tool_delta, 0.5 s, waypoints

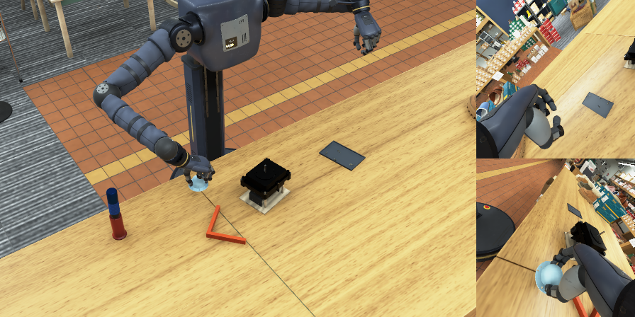R -143 1341 1370, 0 100 -1, 91 0 42, 36, tips 15 19 124, 24 70 126, 6 70 125, -10 43 56, -22 42 51. L 430 1040 1706, 0 100 0, -38 0 92, 4, tips 18 -33 107, 18 -61 108, 6 -43 74, -10 -40 66, -21 -39 60. Base. Camera 1415, 0 67 74, 100 1 0

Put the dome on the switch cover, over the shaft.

R468563441501500565485t500512498i499494499m500495498r500500500l500500500 L500500500500500500499t500500500i500500500m500500500r500500500l500500499 B500500500
